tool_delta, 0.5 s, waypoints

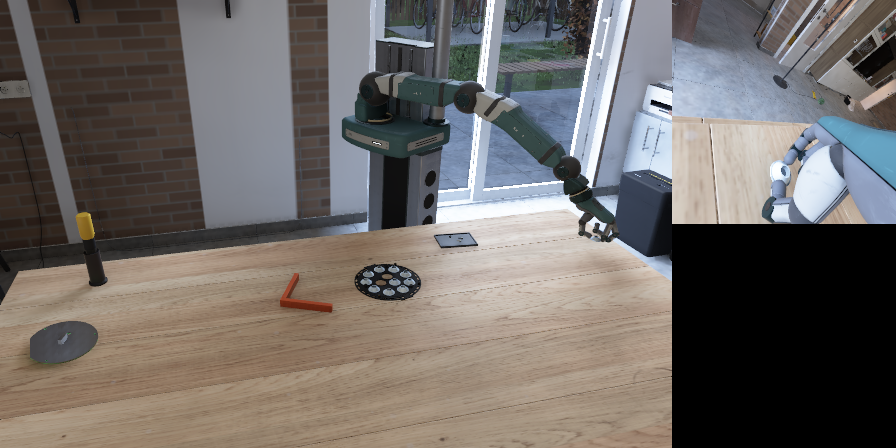R 757 783 1444, 0 100 0, 80 1 -60, 13, tips 17 28 107, 17 67 108, 7 45 63. Base. Camera 803, 0 45 90, 100 1 0

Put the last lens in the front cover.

R479494465500499502487t500506498i501494498m500499501
